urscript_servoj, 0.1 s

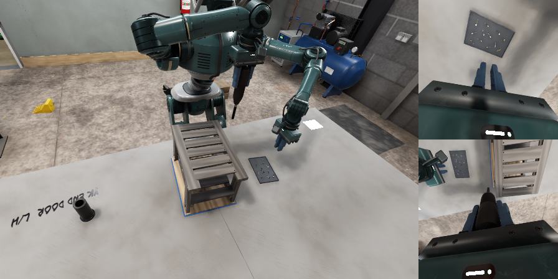R joints 116 21 -84 94 -64 103 -102, 394 -40 411, 0 -1 -100, 0 -100 1, 37. L joints 96 32 -111 87 -84 73 -39, 507 157 138, 0 0 -100, -100 5 0, 12. Torso joints 399. Base. Camera 914 -435 735, -63 36 -69, 41 90 10
servoj([2.0247, 0.3613, -1.4636, 1.6481, -1.1174, 1.7940, -1.7809]) # right
rq_move(170) # right
servoj([1.6737, 0.5549, -1.9383, 1.5259, -1.4601, 1.2667, -0.6887]) # left
rq_move(227) # left
set_torso([0.399])
set_base([0.000, 0.000, 0.0000])

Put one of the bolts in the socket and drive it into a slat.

servoj([2.0290, 0.3593, -1.4604, 1.6417, -1.1131, 1.7986, -1.7825]) # right
rq_move(254) # right
servoj([1.6100, 0.5069, -1.9323, 1.4470, -1.4864, 1.2385, -0.8461]) # left
set_torso([0.397])
